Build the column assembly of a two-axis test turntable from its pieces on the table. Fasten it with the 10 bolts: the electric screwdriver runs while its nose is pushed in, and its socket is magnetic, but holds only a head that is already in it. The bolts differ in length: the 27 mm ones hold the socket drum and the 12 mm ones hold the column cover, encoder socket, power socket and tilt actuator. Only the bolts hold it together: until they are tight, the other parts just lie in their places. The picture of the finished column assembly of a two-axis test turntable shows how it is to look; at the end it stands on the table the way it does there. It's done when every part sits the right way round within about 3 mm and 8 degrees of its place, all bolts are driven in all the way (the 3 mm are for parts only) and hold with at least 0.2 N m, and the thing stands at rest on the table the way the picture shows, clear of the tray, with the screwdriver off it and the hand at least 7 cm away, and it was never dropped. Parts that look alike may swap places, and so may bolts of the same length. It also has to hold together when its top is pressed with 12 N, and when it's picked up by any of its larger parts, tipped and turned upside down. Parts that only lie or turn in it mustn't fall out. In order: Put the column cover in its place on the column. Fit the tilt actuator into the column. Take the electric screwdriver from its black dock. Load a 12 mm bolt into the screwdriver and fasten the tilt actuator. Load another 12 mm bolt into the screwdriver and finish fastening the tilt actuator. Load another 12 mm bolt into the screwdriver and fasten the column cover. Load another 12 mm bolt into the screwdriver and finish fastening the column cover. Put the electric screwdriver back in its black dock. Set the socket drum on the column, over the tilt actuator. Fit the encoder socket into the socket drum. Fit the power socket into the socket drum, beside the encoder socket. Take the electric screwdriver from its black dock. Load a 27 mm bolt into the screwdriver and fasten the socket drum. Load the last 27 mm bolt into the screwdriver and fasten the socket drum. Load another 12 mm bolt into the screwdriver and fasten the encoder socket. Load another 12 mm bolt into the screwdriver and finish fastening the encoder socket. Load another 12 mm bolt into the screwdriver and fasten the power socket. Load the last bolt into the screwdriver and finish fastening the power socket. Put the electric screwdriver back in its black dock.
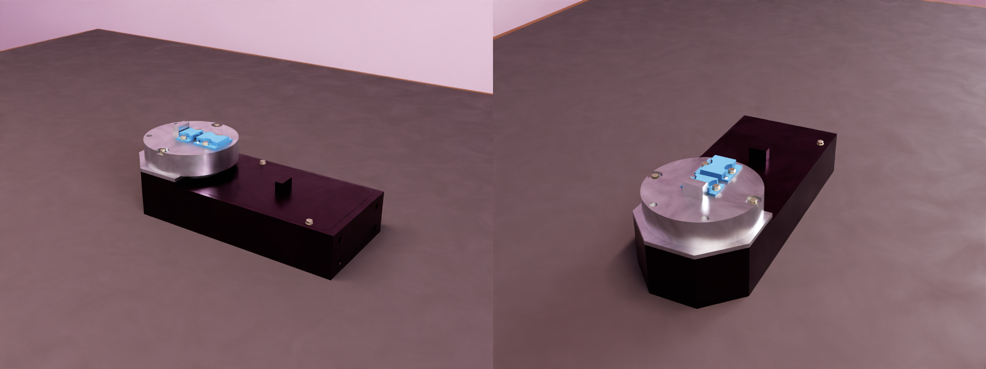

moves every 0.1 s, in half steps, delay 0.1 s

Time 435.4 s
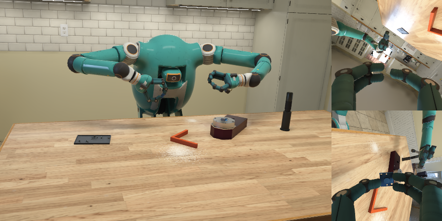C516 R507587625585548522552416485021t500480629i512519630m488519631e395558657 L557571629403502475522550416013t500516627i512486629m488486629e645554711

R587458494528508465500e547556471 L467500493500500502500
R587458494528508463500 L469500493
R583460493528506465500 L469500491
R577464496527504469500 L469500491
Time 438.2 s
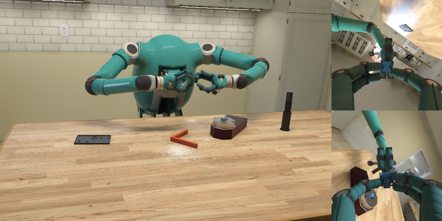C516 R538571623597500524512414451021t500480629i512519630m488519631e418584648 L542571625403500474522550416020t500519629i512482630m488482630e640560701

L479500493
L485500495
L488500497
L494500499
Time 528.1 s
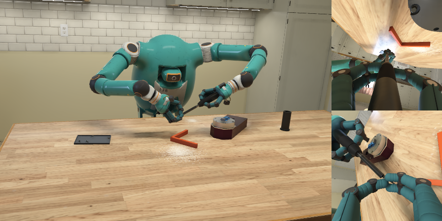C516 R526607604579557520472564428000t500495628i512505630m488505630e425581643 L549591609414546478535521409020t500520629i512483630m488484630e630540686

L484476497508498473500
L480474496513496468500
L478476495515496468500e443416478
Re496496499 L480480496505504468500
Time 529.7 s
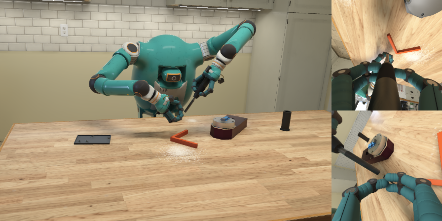C516 R526607605579557520472564428000t500495629i512505630m488505630e424580643 L543580608444581485544514411020t500520629i512483630m488484631e610509679

L517474506
L509482504
hold
L500498500502500500500
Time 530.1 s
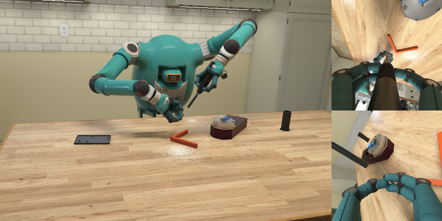C516 R526607605579557520472564428000t500495629i512505630m488505630e424580643 L546575609444581485544514411020t500520629i512483630m488484631e612507682

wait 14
Lm500511494
hold
hold
hold
hold
hold
hold
L502500500
L506504501497502505500
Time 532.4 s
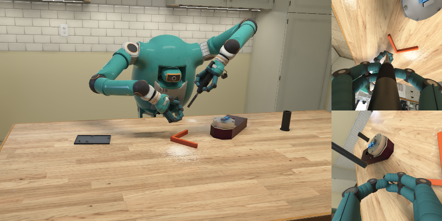C516 R526607605579557520472564428000t500495629i512505630m488505630e424580643 L546575609444581485544514411020t500520629i512483630m488484630e612507682

L512512503491506512500
L522522505485512521500
L529532508477516532500
L535540508471516539500
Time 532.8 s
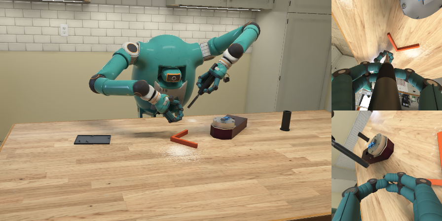C516 R526607605579557520472564428000t500495629i512505630m488505630e424580643 L548578610436575484538513408020t500520629i512483630m488484630e618513683

L537540508471514539500
R500500500 L533534507475510531500
L523524505481508522500
L510510502489504512500
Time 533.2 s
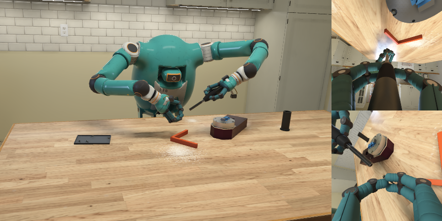C516 R526607605579557520472564428000t500495629i512505630m488505630e424581643 L556586611417551478526502404020t500520629i512483630m488484630e632535690

L502504502
hold
hold
hold
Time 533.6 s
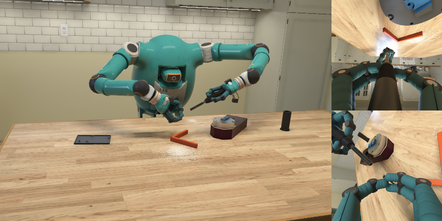C516 R526607605579557520472564428000t500495629i512505630m488505630e424580643 L557588612414545477525499403020t500520629i512483630m488484630e634539691

hold
L500498500
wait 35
L494504499504500501500
L487510495509496504500
L479514493515494505500
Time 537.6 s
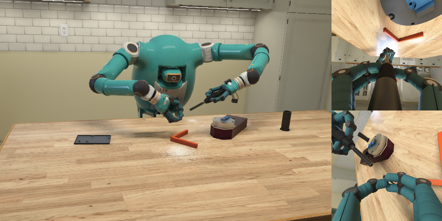C516 R526607605579557520472564428000t500495629i512505630m488505630e425580643 L556588611413545478525501403020t500520629i512483630m488484630e634539690

L475516493517492506500
L477512493514494503500
L486508497
L490504498
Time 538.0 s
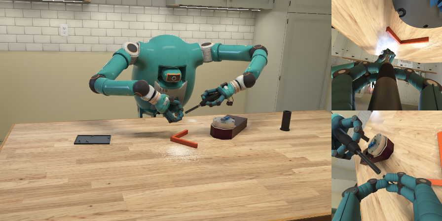C516 R526607605579557520472564428000t500495629i512505630m488505630e425581643 L551591610413544479529512405020t500520629i512483630m488484630e631541687

L494502499
L497502497
hold
L498500500
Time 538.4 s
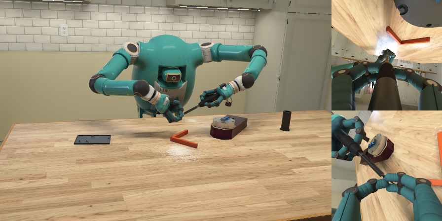C516 R526607605579557520472564428000t500495629i512505630m488505630e425580643 L550592609413544479529512405020t500520629i512483630m488484630e630541686

L496496499
L494492501501500496500
L492490498502500490500
L488484497503500484500
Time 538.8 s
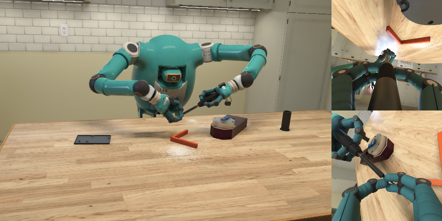C516 R526607605579557520472564428000t500495629i512505630m488505630e425581643 L549591609414546479529512405020t500520629i512483630m488484630e630541685

L482478498507500475500
L480474498513498470500
L480474496515494468500e449416479
L481478494509498467500
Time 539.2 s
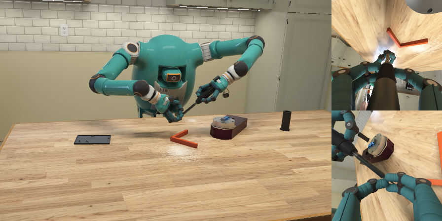C516 R526607605579557520472564428000t500495629i512505630m488505630e424580643 L545587609424563482533513406020t500520629i512483630m488484630e624529682

L481480494497512467500
L482488496500510471500
L485486495510492480500
L490492498511488488500
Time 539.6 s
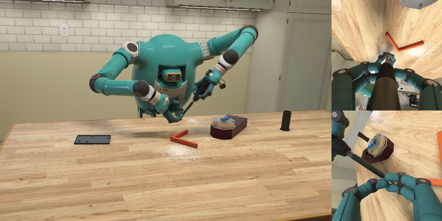C516 R526607605579557520472564428000t500495629i512505630m488505630e425580643 L542584607440578486533508406020t500520629i512483630m488484630e613515678

L496496501503498495500
L502498500498504498500
L502496500
L504492501
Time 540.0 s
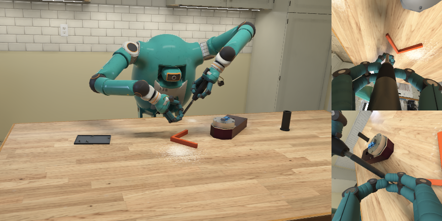C516 R526607605579557520472564428000t500495629i512505630m488505630e425580643 L541583607444581486535509407020t500520629i512483630m488484630e609511677

L508488502m500510495
L512482503
L514478503
L515474505
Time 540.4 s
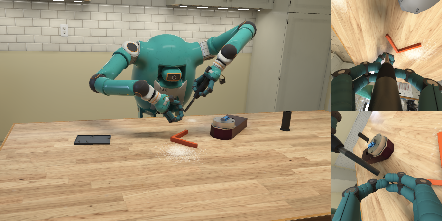C516 R526607605579557520472564428000t500495629i512505630m488505630e425580643 L543580608443581486535508407020t500520629i512483630m488484630e610511678

L517472506
L513478505
L506490501
hold
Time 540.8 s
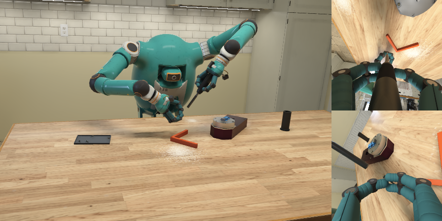C516 R526607605579557520472564428000t500495629i512505630m488505630e425580643 L546576609443581486535509407020t500520629i512483630m488484630e612508681

hold
hold
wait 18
L503502503497500503500
L511508504496502511500
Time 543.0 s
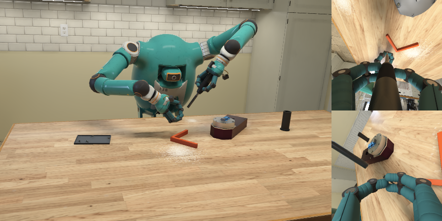C516 R526607605579557520472564428000t500495629i512505630m488505630e425580643 L546576609443581486535508407020t500520629i512483630m488484630e612508681

L521520507491506523500
L529532508485510534500
L537538510479510541500
L539540510479508542500
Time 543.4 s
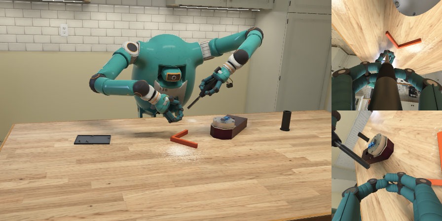C516 R526607605579557520472564428000t500495629i512505630m488505630e425580643 L551581610428567483528506404020t500520629i512483630m488484630e622518684

L533534509480506535500
L523524507485504523500e527556518
L512514503491502514500
hold
